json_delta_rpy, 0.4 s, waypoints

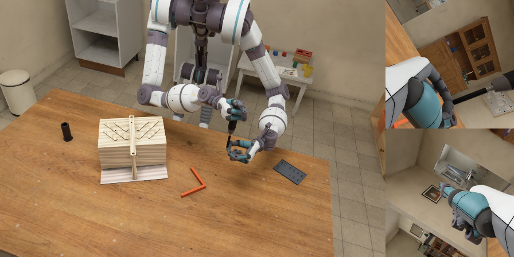R 614 398 440, 6 99 11, 99 -7 9, 0, tips 85 117 98, 32 53 85, 7 45 71. L 621 318 226, 29 -95 12, -96 -27 10, 0, tips 25 -50 133, 28 -66 135, 9 -56 79. Base. Camera 1588 381 1150, -74 -17 -65, -29 95 8

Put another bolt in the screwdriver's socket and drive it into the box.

{"right": {"position": {"x": -1.5, "y": -1.5, "z": 3.0}, "rotation": {"roll": -0.1, "pitch": 0.4, "yaw": 3.0}, "thumb": {"thumb_x": -1.5, "thumb_y": 0.6, "thumb_z": 0.6}, "index": {"index_x": 0.5, "index_y": 1.4, "index_z": -4.4}, "middle": {"middle_x": 0.2, "middle_y": 4.1, "middle_z": -2.7}}, "left": {"position": {"x": 0.4, "y": -0.4, "z": -0.3}, "rotation": {"roll": 2.4, "pitch": 2.6, "yaw": 0.1}, "thumb": {"thumb_x": 0.5, "thumb_y": -3.9, "thumb_z": -2.0}, "index": {"index_x": 1.0, "index_y": 2.8, "index_z": -2.0}, "middle": {"middle_x": 0.0, "middle_y": -0.1, "middle_z": 0.6}}, "base": {"forward": 0.1, "left": 0.0, "turn_left": 0.0}}
